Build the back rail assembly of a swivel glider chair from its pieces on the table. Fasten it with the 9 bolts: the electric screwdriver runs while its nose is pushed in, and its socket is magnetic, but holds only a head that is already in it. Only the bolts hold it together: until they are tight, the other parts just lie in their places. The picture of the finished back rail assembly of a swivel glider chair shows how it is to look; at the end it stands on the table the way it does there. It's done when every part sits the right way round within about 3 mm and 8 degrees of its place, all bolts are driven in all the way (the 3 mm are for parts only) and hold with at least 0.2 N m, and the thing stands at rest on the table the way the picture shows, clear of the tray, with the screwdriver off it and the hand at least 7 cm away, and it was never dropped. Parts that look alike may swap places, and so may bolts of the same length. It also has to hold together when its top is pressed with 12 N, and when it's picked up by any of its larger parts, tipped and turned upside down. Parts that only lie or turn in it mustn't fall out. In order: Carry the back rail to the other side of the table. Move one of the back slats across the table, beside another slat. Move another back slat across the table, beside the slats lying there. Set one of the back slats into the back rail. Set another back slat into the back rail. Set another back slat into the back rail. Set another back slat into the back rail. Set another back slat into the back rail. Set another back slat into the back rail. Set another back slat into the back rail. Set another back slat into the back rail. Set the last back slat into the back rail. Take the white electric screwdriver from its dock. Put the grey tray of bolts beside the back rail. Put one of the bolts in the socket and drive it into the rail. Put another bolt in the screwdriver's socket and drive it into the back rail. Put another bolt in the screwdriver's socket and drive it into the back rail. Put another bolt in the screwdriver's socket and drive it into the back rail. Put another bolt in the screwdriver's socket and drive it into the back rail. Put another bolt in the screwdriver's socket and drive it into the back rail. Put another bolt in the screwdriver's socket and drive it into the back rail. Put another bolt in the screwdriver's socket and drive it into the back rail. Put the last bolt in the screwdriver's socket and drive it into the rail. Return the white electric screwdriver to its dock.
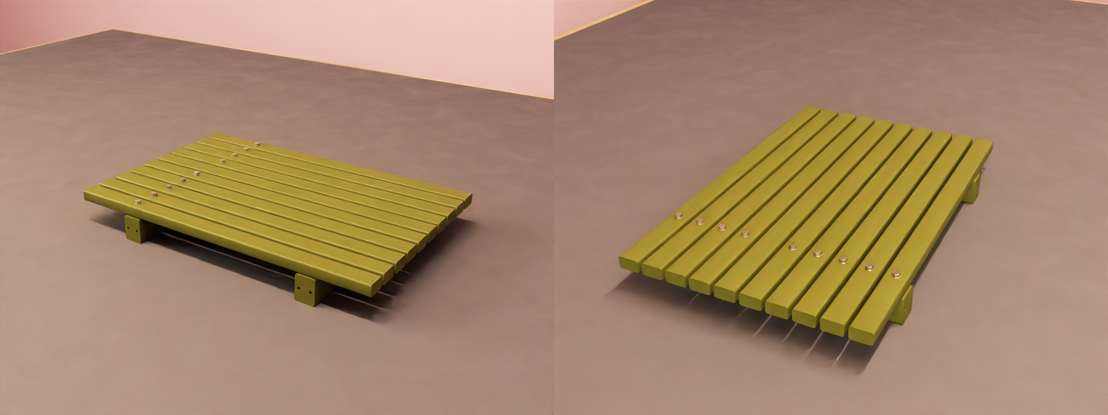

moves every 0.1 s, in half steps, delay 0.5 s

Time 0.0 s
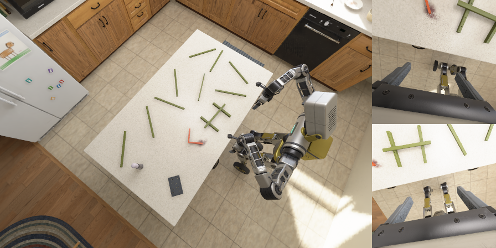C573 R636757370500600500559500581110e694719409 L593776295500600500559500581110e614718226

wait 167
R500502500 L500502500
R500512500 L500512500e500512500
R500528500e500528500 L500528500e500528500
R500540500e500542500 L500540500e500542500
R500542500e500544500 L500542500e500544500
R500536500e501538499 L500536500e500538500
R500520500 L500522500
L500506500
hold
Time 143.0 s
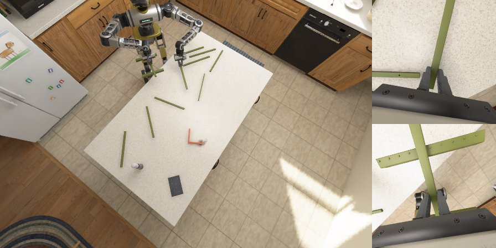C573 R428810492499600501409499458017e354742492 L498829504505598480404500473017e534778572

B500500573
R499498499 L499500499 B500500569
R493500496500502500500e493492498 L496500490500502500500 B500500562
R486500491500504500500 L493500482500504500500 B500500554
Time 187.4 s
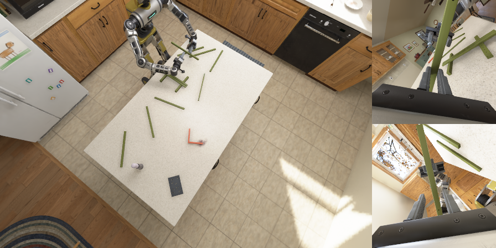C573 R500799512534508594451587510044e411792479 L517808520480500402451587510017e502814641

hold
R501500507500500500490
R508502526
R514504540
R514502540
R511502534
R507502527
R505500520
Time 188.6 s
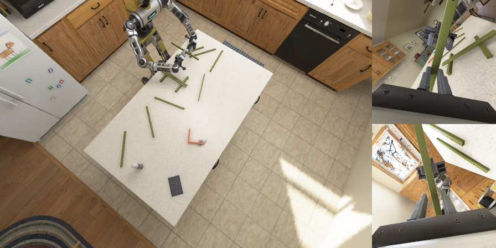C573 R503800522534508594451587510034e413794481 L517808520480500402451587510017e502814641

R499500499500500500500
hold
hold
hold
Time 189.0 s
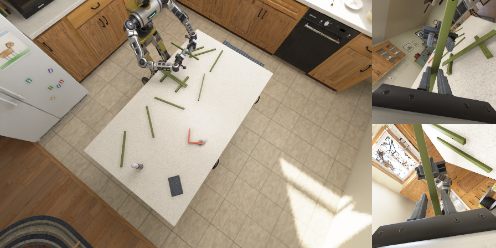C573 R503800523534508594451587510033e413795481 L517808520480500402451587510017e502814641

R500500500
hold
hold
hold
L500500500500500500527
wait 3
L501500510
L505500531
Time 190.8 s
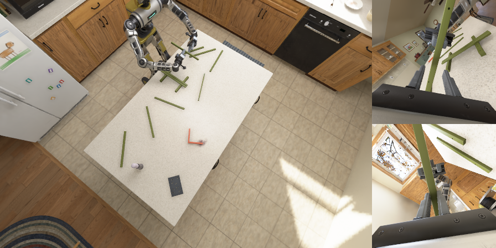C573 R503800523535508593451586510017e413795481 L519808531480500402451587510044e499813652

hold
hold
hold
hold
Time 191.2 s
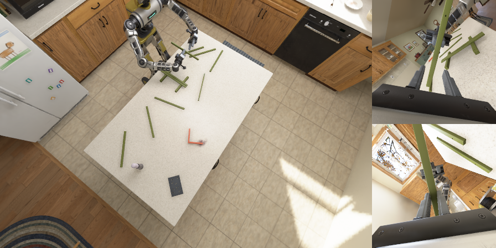C573 R503800523535508593451586510017e413795481 L520808537480500402451587510044e498813656

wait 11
R499500499 L500500500500500500516
R486510480486502500500 L497506503513502499500
R470524454469504500500 L491514506530504499500
R459536434456504501500 L489518511545504498500e566414525
R452544424448504503500 L488522517554504498500
R447544417443506502500 L491522523557504498500
R446544413443506502500e440456472 L490522524558504497500
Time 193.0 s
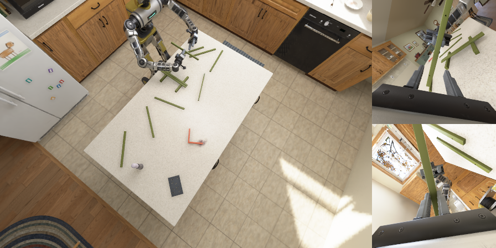C573 R502801522535512593451587507017e411794480 L520808537480504402451586513060e500811656

R448544409443504502500 L491524525559504498500
R449544404442502503500 L491524525559504498500
R449542404442502503500 L490522527559504498500
R448540406445502503500 L490520530558504497500
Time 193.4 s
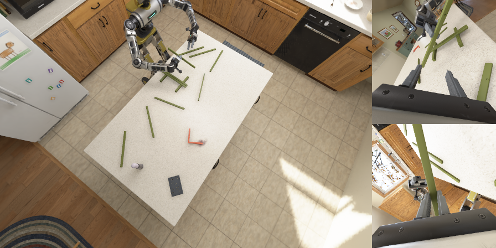C573 R493809508538541583450584481017e403788475 L517812540477535409453578542060e510797660

R452540416448502503500 L490518530557504498500
R461540432450502504500 L490516527557504498500
R474540456467500504500 L491518525554504498500
R485540476487500501500e490498501 L493520521548504498500
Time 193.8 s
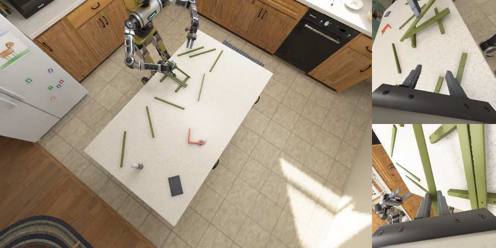C573 R481820485539576552448565445017e388778469 L515818546475574438457549576060e520785652

R492538489 L494524514533502499500
R493530496 L497528508
R497518500 L497530506504500499500
R500506500 L497526500
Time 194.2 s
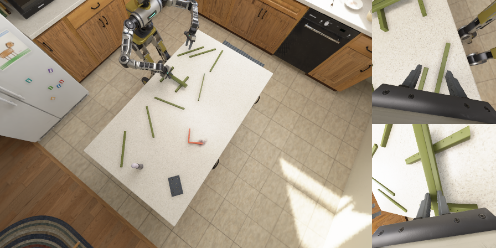C573 R473827471538589524446543428017e381776469 L513821552475592470459518589060e523782641

L497516497
hold
hold
hold
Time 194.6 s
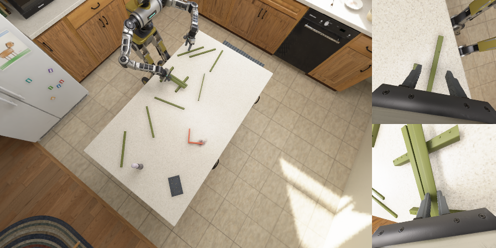C573 R471835468538590522446541426017e379777469 L512828555476596489460500592060e524781632

hold
hold
hold
hold
hold
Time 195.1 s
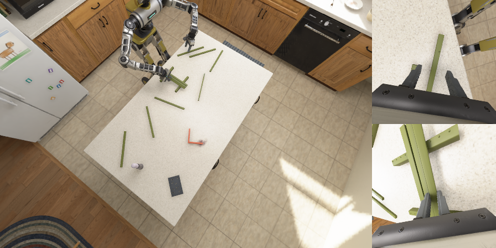C573 R471835468538590522446541427017e380777470 L511830554476596489460500592060e524782632

hold
hold
hold
R500504500
R500506500
R499506501
R497506500
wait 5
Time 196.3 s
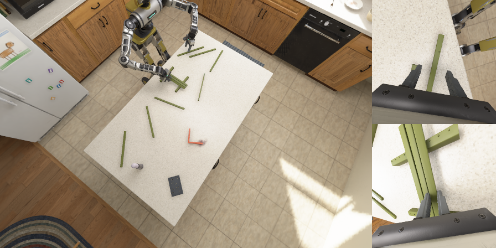C573 R471836469538590522446541427017e379777470 L511830554476596489460500592060e524782632

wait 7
R500500500500500500515
R500500500500500500510
hold
hold
hold
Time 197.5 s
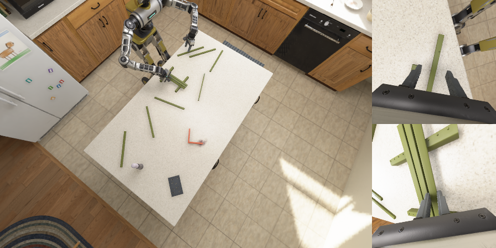C573 R470837468538590522446541427017e379777470 L511830554476596489460500592060e524782632

hold
R496492499499500501533
R489474497497500500500
R484462498487502501500
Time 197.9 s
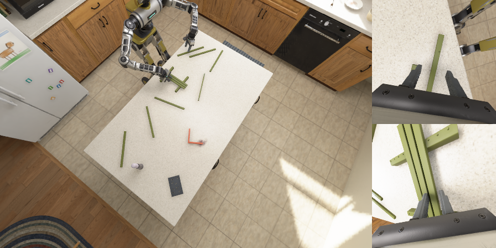C573 R470837468538590522446541427027e379777470 L511830554476596489460500592060e524782632

R484464507470504504500
R487470513460504505500
R491474514460504505500
R493478510465504504500
R494482508470504504500
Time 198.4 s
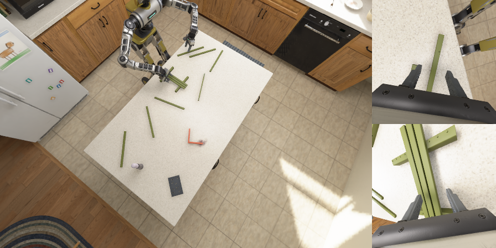C573 R468832468538591518445538425060e377775469 L511830554476596489460500592060e524782632

R496486507476502504500
R497488506483502503500
R496490504490502501500
hold
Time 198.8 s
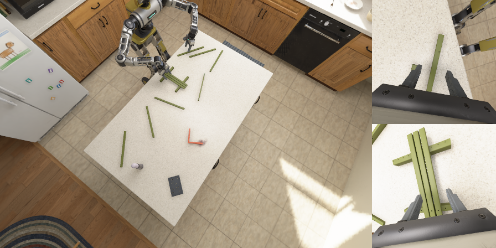C573 R466826470535593490442513420060e375772469 L511830554476596489460500592060e524782632

hold
hold
hold
hold
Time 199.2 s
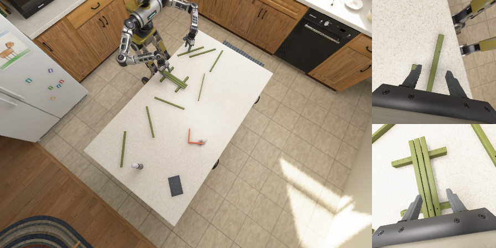C573 R465823471533591477440501420060e376772469 L511830554476596489460500592060e524782632

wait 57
L500500500500500500476
L504516504
L507538510
L506548509
L503548506
L501540501
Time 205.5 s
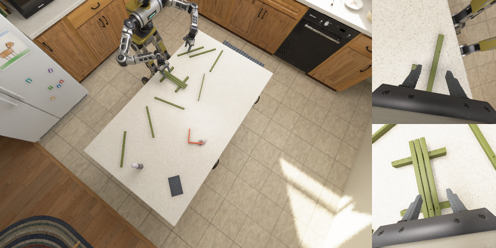C573 R465823472533591476440500420060e377772469 L511830554476596489460500592060e524782632

L501530501
L500518500
L500508500
hold
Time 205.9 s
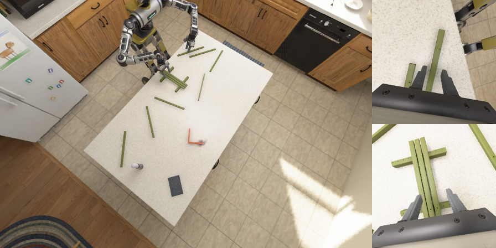C573 R465823472533591476440500420060e377772469 L512836556476596489460500592036e523785634

L500500500500498500464
hold
hold
hold
